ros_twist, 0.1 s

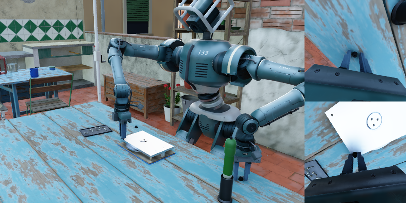R 466 -102 50, 0 0 -100, 26 97 0, 14. L 299 414 13, 0 0 -100, 70 -71 0, 26. Base. Camera 1112 856 567, -62 -72 -30, -76 65 1

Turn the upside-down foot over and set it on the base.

right_twist: {linear: {x: 0.000, y: 0.000, z: 0.000}, angular: {x: 0.00, y: 0.00, z: 0.00}}
right_gripper: {position: 0.010}
left_twist: {linear: {x: 0.003, y: -0.003, z: -0.001}, angular: {x: 0.00, y: 0.00, z: 0.00}}
left_gripper: {position: 0.026}
cmd_vel: {linear: {x: 0.000, y: 0.000}, angular: {z: 0.00}}
